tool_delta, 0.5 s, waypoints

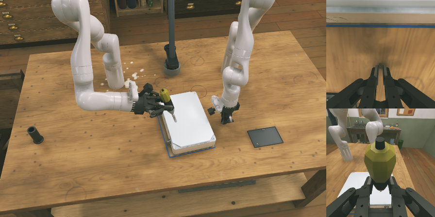R 7 849 683, 92 34 21, 23 -2 -97, 32. L 303 1103 786, 3 100 1, -25 0 97, 10. Camera 1131, 0 79 61, 100 0 0

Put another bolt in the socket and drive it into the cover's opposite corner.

R501500500500500500468 L499501504500499500490
